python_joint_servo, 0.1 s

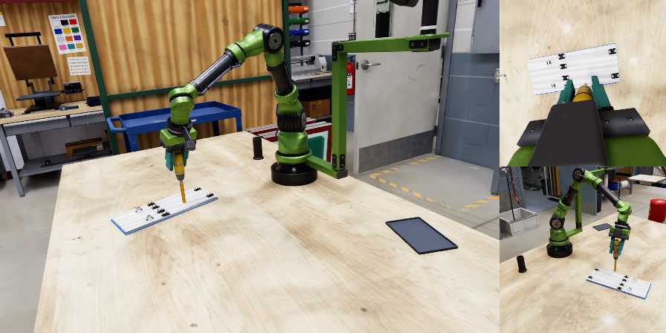R joints -41 25 -33 101 -33 67 75, 426 14 153, 10 -42 -90, -97 -25 1, 34. Camera 621 1013 473, -38 -86 -33, -90 43 -8
arm.servo_j([-0.715, 0.436, -0.582, 1.758, -0.570, 1.174, 1.306])
arm.gripper.move(0.034)

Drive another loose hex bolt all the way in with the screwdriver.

arm.servo_j([-0.767, 0.329, -0.610, 1.903, -0.621, 1.138, 1.366])
arm.gripper.move(0.000)
